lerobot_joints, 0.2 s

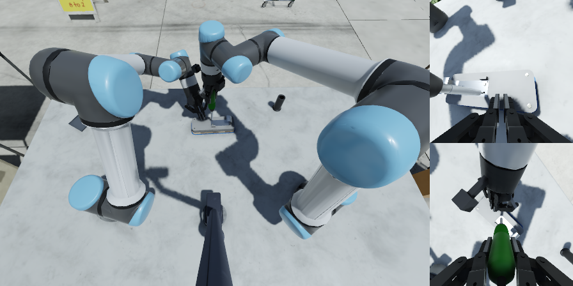R joints 34 11 97 109 90 -13, 449 2 223, 1 1 -100, 73 -68 0, 31. L joints 16 27 99 98 64 9, 469 54 69, -53 -31 -79, -9 95 -31, 7. Camera -96 -1 845, 46 -1 -89, -2 -100 0
{"right_j1.pos": 33.7, "right_j2.pos": 10.9, "right_j3.pos": 96.8, "right_j4.pos": 108.8, "right_j5.pos": 89.7, "right_j6.pos": -13.4, "right_grip.pos": 37, "left_j1.pos": 16.0, "left_j2.pos": 27.3, "left_j3.pos": 99.4, "left_j4.pos": 98.0, "left_j5.pos": 64.2, "left_j6.pos": 9.0, "left_grip.pos": 8}

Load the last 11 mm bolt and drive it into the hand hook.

{"right_j1.pos": 33.7, "right_j2.pos": 10.9, "right_j3.pos": 96.8, "right_j4.pos": 108.8, "right_j5.pos": 89.8, "right_j6.pos": -13.4, "right_grip.pos": 25, "left_j1.pos": 16.0, "left_j2.pos": 27.3, "left_j3.pos": 99.4, "left_j4.pos": 98.0, "left_j5.pos": 64.2, "left_j6.pos": 9.0, "left_grip.pos": 10}
